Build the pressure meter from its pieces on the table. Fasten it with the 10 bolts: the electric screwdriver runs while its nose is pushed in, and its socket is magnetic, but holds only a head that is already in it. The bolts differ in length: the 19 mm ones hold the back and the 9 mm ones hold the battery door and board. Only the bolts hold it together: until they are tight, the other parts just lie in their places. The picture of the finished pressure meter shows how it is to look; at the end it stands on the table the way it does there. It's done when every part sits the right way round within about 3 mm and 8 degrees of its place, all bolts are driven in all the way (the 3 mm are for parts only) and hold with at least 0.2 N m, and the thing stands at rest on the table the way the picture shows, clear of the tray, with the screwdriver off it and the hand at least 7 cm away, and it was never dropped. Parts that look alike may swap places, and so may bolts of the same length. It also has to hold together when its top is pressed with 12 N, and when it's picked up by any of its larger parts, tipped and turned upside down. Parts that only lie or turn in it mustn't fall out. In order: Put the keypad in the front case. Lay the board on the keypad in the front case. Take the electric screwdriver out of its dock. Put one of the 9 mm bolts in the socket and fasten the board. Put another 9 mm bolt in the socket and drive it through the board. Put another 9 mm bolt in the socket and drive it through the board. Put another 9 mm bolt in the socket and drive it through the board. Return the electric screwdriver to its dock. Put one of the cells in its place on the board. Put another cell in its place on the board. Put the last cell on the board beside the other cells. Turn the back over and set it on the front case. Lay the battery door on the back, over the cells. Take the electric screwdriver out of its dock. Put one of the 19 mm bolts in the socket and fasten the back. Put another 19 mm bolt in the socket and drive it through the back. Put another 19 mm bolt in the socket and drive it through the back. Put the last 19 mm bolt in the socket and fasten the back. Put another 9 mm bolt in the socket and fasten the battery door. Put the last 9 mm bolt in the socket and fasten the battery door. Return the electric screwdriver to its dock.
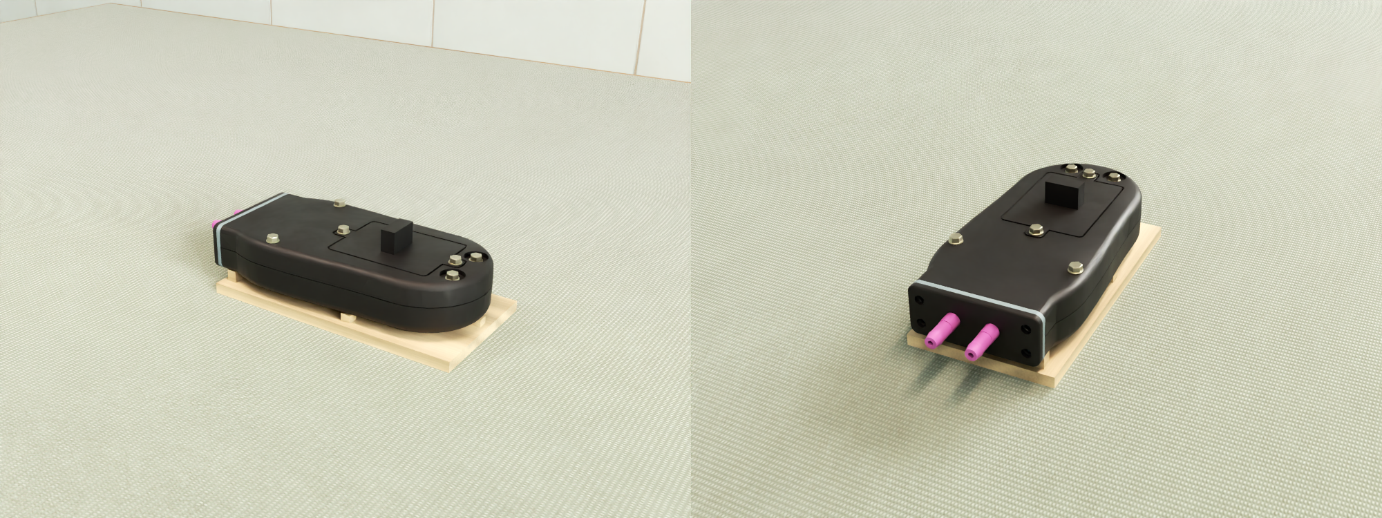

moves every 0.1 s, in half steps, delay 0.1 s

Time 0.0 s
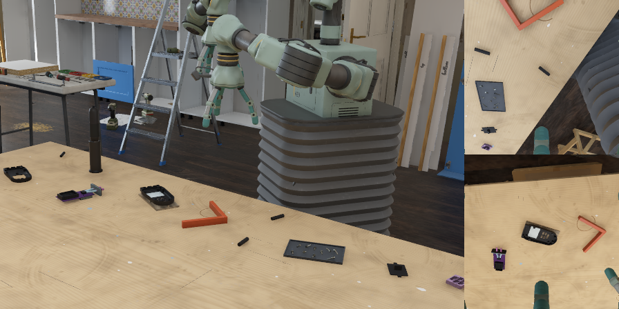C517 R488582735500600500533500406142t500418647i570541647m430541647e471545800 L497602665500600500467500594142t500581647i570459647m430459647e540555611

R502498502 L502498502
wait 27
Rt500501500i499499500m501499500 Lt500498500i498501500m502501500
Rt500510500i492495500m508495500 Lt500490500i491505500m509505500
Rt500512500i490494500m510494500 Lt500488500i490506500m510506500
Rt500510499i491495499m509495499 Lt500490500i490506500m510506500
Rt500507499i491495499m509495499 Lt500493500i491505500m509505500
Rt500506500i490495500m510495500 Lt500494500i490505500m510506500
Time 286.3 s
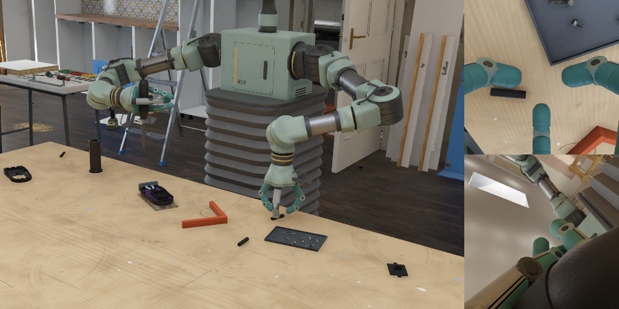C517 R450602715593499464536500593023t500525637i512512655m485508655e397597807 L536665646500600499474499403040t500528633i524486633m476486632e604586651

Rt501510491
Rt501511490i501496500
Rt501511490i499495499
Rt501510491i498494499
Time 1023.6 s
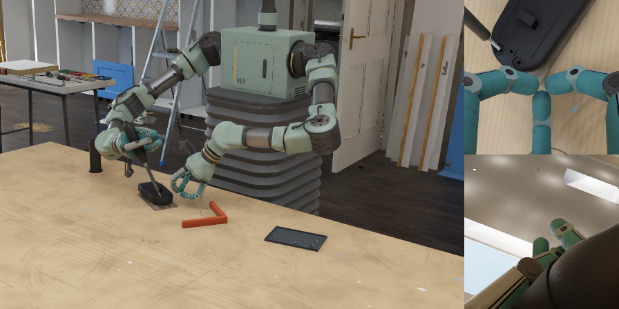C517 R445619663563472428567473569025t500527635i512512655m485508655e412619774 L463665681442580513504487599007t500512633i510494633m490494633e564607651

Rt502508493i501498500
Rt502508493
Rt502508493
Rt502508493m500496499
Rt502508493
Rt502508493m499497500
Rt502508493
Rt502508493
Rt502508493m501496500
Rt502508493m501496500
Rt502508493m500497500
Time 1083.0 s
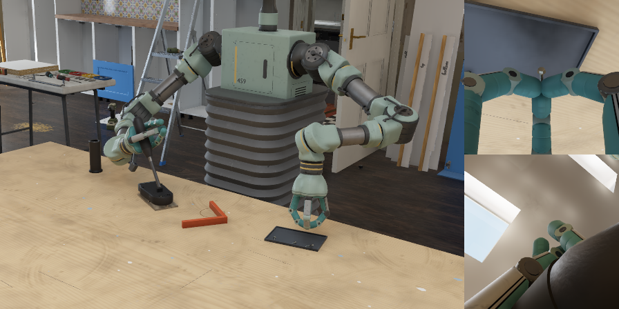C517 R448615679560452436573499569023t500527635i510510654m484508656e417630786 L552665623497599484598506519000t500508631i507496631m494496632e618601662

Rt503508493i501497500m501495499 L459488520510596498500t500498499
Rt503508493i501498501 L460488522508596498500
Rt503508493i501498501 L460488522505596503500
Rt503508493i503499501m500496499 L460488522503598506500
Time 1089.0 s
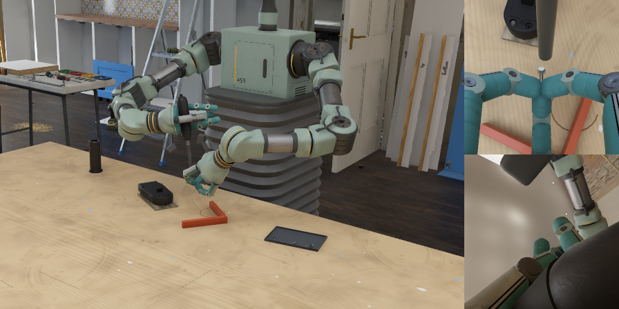C517 R486602671596481480522513597028t500527635i516514657m484509656e416607752 L476652663450568553539464585000t500508631i507496631m494496632e574607651

Rt503508493i496495499
Rt503508493
Rt503508493i499496499m503495499
Rt503508493i499495499m503495499
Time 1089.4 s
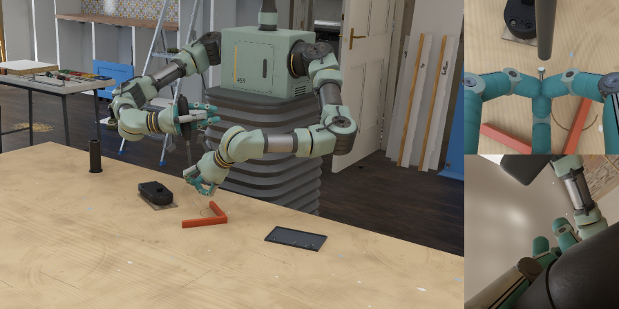C517 R486602671596481480522513597025t500527635i514514656m487507654e416607752 L476652663450568553539464585000t500508631i507496631m494496632e574607651

Rt503508493
Rt503508493m500496500
Rt503509492i501496499m500497500
Rt503509492i501496499m499498500
Rt503509493i501496498m500497500
Rt503508493m499497500
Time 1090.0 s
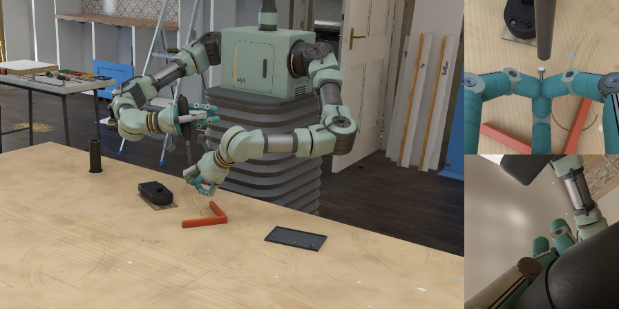C517 R486602671596481480522513597025t500526636i512513656m485508655e416607752 L476652663450568553539464585000t500508631i507496631m494496632e574607651

Rt503509492i503497498
Rt503509491i502497498
Rt503509492i503498499m500496499
Rt503508493i502498499
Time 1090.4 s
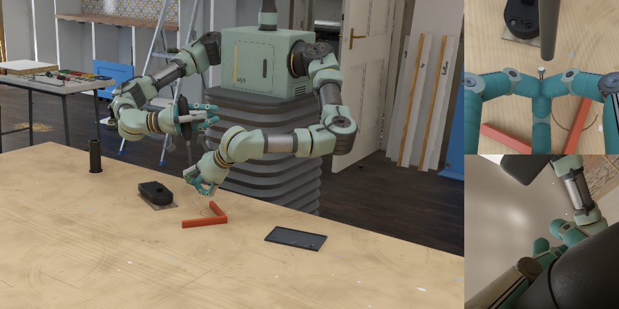C517 R486602671596481480522513597025t500528634i512511653m485508656e416607752 L476652663450568553539464585000t500508631i507496631m494496632e574607651

Rt503508493i503499500m501496499
Rt503508493i503499501
Rt503508493i501498501
Rt503508493i500498501m500496500
Rt503508493
Rt503508493i499498501
Rt503508493
Rt503508493m500496499
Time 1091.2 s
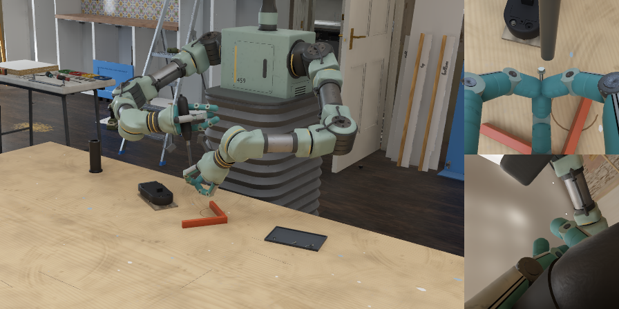C517 R486602671596481480522513597026t500527634i513512654m484509656e416607752 L476652663450568553539464585000t500508631i507496631m494496632e574607651

Rt503508493i498498500
Rt503508493m501495499
Rt503508493
Rt503508493i499497500
Rt503508493
Rt503508493
Rt503508493m501496499
Rt503508493
Rt503508493
Rt503508493
Rt503508493i498496499m501497500
Rt503508493
Rt503508493i498495500m500497500
Rt503508493
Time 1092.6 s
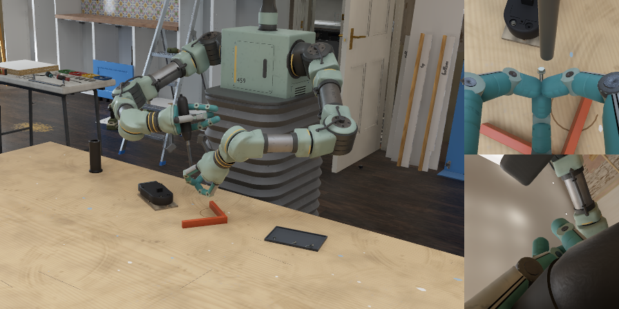C517 R486602671596481480522513597026t500527635i512513655m484508656e416607752 L476652663450568553539464585000t500508631i507496631m494496632e574607651

Rt503508493
Rt503508493
Rt503508493
Rt503508493
Rt503508493
Rt503508493i497494498
Rt503508493
Rt503508493i498495499
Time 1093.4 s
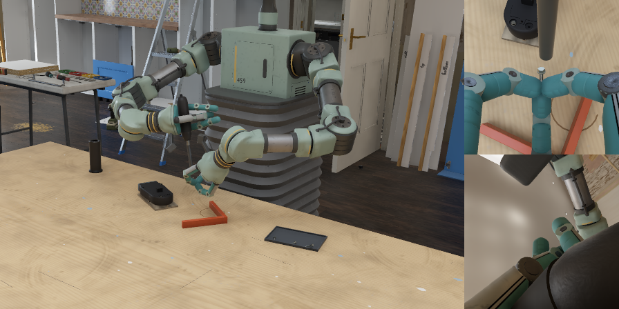C517 R486602671596481480522513597025t500527635i512512655m484508656e416607752 L476652663450568553539464585000t500508631i507496631m494496632e574607651

Rt503508493
Rt503508493i500497500
Rt503508493
Rt503508493m500497499
Rt503508493i499497499
Rt503508493m501496499
Rt503508493
Rt503508493m501496499
Rt503508493
Rt503508493m501497499
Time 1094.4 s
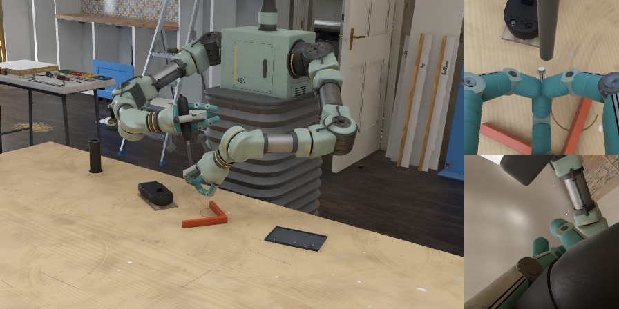C517 R486602671596480480522513597024t500527635i512512655m485508655e416607752 L476652663450568553539464585000t500508631i507496631m494496632e574607651

Rt503508493m500497500
Rt503508493
R500496502498500500500t503508493i500498500
R500498502498502500500t503508493
R500500500498506498500t503508493m500497500
R498502498498508498500t503508493i498497500
R498502498497508496500t503508493
R498502498495508497500t503508493i499497500
